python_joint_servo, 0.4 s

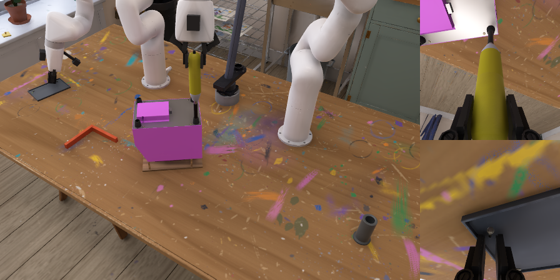R joints -85 14 29 148 10 3 147, 317 -693 33, 26 -18 -95, 56 83 0, 12. L joints 60 -22 -13 111 -20 87 -101, 383 113 407, 25 13 -96, -50 87 -1, 33. Camera 1132 648 928, -63 -41 -66, -55 84 1
right.servo_j([-1.479, 0.241, 0.501, 2.585, 0.170, 0.050, 2.559])
right.gripper.move(0.012)
left.servo_j([1.049, -0.379, -0.222, 1.935, -0.358, 1.510, -1.767])
left.gripper.move(0.033)

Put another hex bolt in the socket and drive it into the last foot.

right.servo_j([-1.480, 0.226, 0.501, 2.587, 0.178, 0.069, 2.563])
right.gripper.move(0.009)
left.servo_j([1.049, -0.374, -0.221, 1.921, -0.357, 1.517, -1.770])
left.gripper.move(0.000)
